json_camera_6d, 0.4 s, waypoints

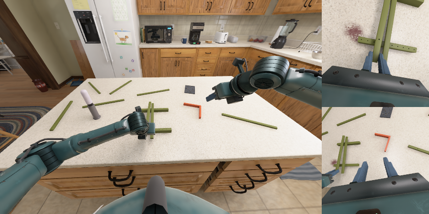R 232 -39 463, -13 20 97, 98 -14 16, 45. L -82 137 569, 0 39 92, 100 -1 1, 17. Base. Head -2 39. Camera 523, 0 -78 -63
{"right": {"position": [0.232, -0.039, 0.463], "rotation": [-0.165, -0.969, 0.182, 0.977, -0.135, 0.164], "gripper": 0.045}, "left": {"position": [-0.082, 0.137, 0.569], "rotation": [-0.008, -0.920, 0.392, 1.000, -0.006, 0.007], "gripper": 0.017}, "base": [0.000, 0.000, 0.000], "head": [-0.037, 0.678]}

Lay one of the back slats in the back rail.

{"right": {"position": [0.231, -0.040, 0.463], "rotation": [-0.157, -0.970, 0.187, 0.977, -0.125, 0.173], "gripper": 0.045}, "left": {"position": [-0.082, 0.142, 0.573], "rotation": [-0.008, -0.925, 0.381, 1.000, -0.006, 0.006], "gripper": 0.000}, "base": [0.000, 0.000, 0.000], "head": [-0.037, 0.678]}
